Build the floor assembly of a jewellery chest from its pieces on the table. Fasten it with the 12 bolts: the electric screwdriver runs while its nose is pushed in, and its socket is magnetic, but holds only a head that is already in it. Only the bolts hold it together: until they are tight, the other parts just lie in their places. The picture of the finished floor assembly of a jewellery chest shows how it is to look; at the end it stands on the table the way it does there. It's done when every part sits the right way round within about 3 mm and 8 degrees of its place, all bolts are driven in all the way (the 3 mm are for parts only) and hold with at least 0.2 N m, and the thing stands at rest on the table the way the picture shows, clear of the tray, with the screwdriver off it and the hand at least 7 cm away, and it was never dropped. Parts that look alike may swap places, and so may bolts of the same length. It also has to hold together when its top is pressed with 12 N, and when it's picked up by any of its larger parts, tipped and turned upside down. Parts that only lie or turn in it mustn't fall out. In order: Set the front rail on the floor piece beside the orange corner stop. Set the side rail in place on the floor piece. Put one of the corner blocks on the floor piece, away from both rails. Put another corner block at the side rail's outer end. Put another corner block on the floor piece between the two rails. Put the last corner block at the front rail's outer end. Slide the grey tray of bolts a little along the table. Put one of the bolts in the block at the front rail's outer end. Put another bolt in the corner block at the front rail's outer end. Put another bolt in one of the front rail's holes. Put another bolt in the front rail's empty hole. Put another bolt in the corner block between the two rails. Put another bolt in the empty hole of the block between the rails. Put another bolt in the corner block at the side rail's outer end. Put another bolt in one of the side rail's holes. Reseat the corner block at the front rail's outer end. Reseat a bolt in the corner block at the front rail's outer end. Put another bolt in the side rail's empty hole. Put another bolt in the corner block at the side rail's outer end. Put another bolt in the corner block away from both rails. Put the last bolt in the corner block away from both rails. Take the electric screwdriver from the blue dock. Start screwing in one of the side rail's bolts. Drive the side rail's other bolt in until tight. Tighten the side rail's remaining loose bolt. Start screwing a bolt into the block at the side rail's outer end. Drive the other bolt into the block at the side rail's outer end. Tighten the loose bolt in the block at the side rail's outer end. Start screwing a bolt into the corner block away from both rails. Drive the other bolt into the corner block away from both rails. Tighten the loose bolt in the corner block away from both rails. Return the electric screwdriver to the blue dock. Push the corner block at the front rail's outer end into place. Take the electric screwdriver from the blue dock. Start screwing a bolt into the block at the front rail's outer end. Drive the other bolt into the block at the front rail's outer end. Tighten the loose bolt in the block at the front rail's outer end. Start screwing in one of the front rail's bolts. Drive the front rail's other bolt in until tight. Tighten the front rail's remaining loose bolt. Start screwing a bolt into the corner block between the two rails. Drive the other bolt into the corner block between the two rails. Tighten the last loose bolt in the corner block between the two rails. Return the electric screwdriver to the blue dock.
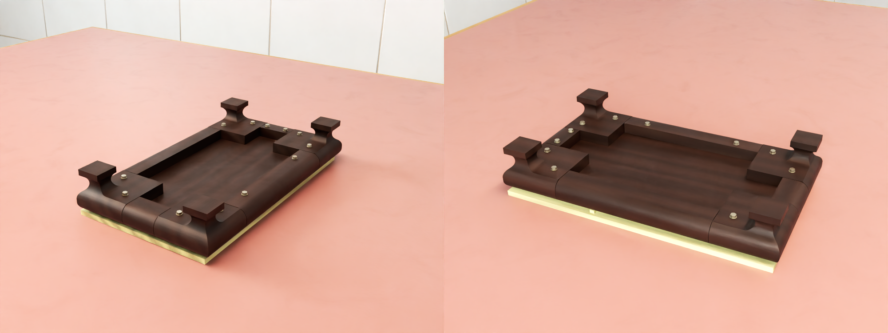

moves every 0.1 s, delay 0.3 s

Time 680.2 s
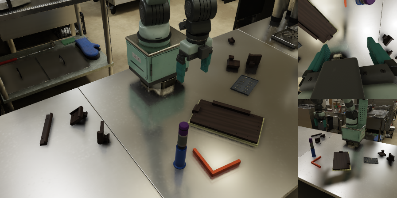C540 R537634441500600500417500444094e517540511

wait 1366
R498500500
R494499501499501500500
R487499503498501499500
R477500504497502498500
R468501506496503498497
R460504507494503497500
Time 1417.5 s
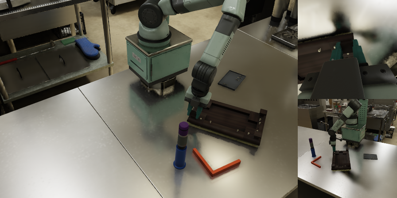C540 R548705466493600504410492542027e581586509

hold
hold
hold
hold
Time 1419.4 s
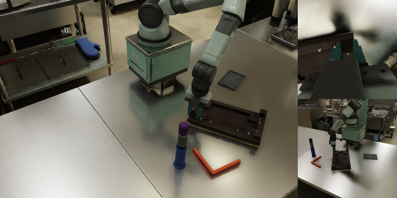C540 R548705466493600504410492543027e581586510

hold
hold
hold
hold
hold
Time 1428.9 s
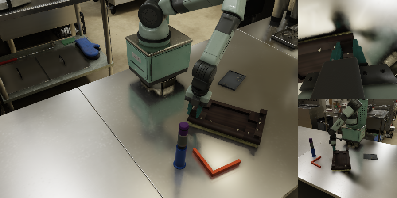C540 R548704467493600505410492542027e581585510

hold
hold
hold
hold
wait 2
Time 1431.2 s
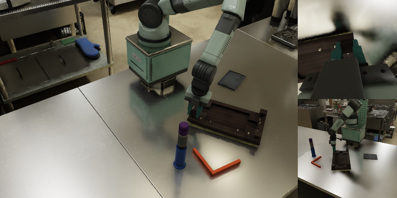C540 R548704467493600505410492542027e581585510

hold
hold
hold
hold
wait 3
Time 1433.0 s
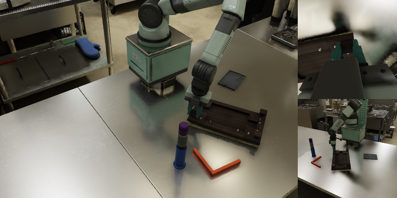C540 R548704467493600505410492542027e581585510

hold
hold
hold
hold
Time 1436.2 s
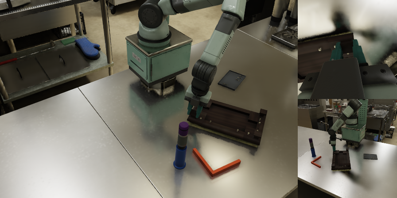C540 R548704467493600505410492542027e581585510

hold
hold
hold
hold
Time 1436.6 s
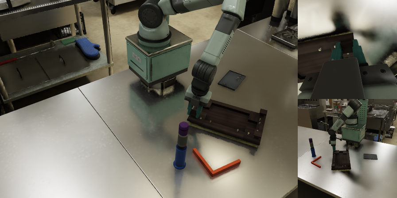C540 R548704467493600505410492542027e581585510

hold
hold
hold
hold
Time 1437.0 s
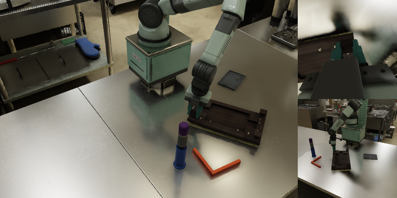C540 R548704467493600505410492542027e581585510

hold
hold
hold
hold
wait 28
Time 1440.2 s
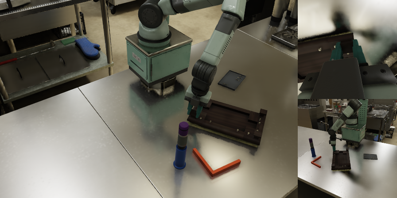C540 R548704467493600505410492542027e581585510

hold
hold
hold
hold
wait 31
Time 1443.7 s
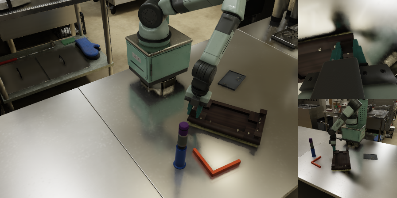C540 R548704467493600505410492542027e581585510

hold
hold
hold
hold
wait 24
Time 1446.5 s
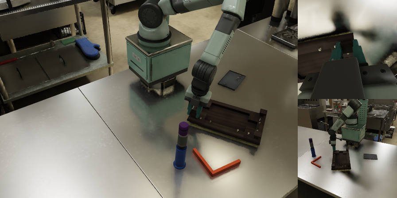C540 R548704467493600505410492542027e581585510

hold
hold
hold
hold
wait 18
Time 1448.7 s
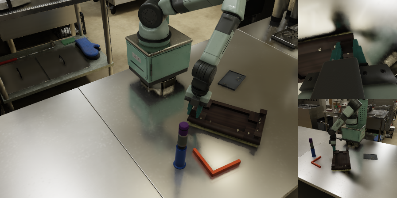C540 R548704467493600505410492542027e581585510

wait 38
R500500500
hold
R501500499
hold
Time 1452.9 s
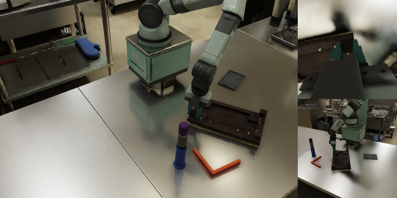C540 R548705467493600505410492542027e581585510

R500501500
R500502500
hold
R500502500
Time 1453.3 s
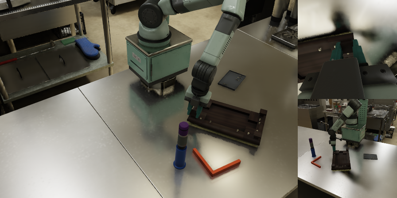C540 R548705466494600505410492542027e580585509

R500502500
R500502499
R501502499
hold
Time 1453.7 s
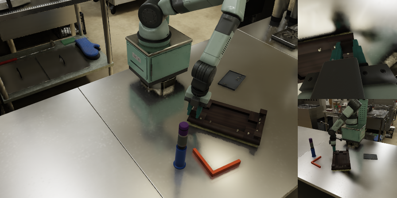C540 R548705467494600505410492542027e580585509

hold
hold
hold
R501501499500500500514
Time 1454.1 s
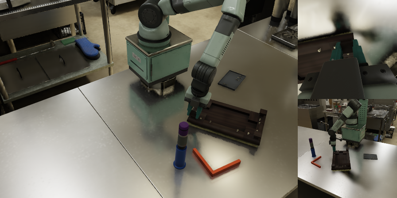C540 R548706467493600505410492542027e581586509

R501501499500500500510
hold
hold
hold
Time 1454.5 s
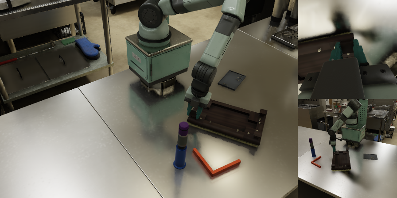C540 R548706466493600505410492542041e581586509

hold
hold
hold
hold
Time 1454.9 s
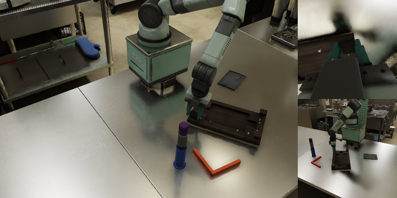C540 R548706466493600505410492542037e581586509

hold
hold
hold
hold
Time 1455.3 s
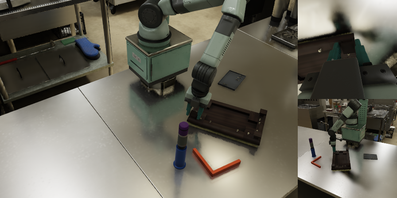C540 R548706466493600505410492542037e581586509

hold
hold
hold
hold
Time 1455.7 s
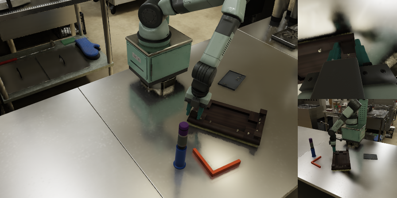C540 R548706466493600505410492542037e581586509

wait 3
R500499500
R500497500
R500494500500501500500
R501491499499504500500
R502490499499508501500
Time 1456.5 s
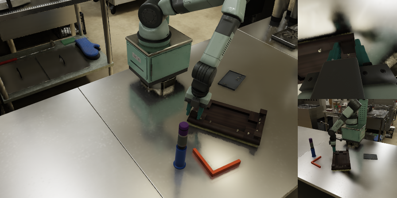C540 R548705466493600505410492542037e581586509

R503490499500513501500e504500509
R503492499500518501500
R504494498500522502500
R505495498499525502503
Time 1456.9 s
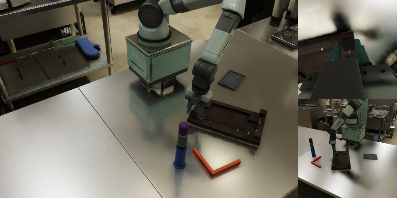C540 R549702466493600505414492550037e581584512

R504497498499526502500
R504499498500526503495e507510505
R505500498500526503500
R505501498499526502488
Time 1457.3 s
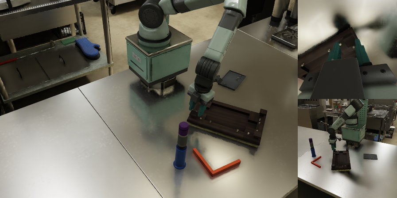C540 R550699465493600506436491576037e583585514

R505502498499526502500e505510503
R505502498499526502497
R505501498499526502500
R505502498500526502496
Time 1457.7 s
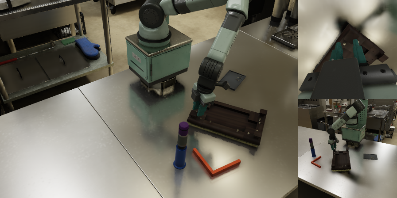C540 R552699465492599509471489595028e586590516

R506503498500526502500e505511501
R504504498499524502500
R504505498499522502500
R504504498500517502496
